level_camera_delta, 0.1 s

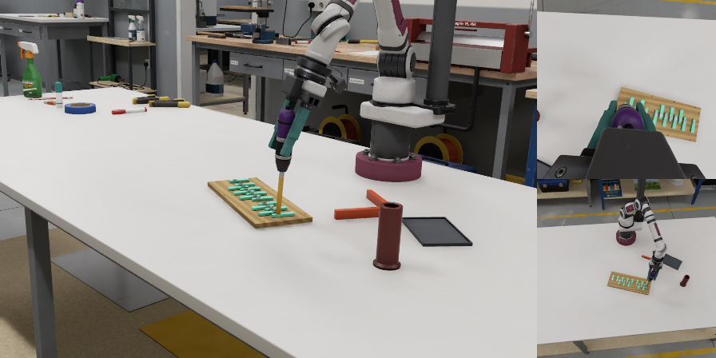R 30 290 1246, -36 93 -9, -52 -12 85, 33. Camera 1213, 1 27 96, 100 -2 0

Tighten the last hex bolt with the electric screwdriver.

R506500488507500504494
